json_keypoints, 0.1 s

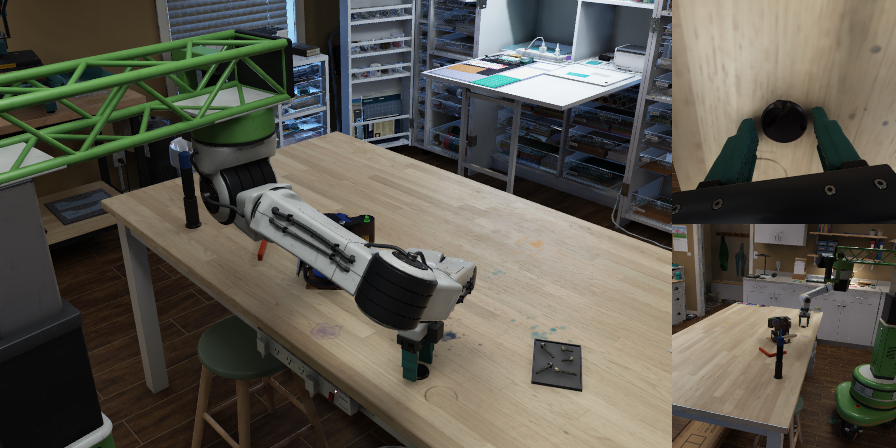R 572 -219 18, 0 0 -100, 99 17 0, 57. Base. Camera -337 -894 896, 64 63 -44, 69 -72 -2
{"arm": {"points": [572.5, -219.0, 138.5, 534.6, -225.6, 18.5, 610.3, -212.4, 18.5]}, "base": [0.0, 0.0, 0.000]}

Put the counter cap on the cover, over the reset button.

{"arm": {"points": [572.6, -219.1, 136.2, 534.7, -225.6, 16.2, 610.4, -212.4, 16.2]}, "base": [0.0, -0.1, 0.000]}
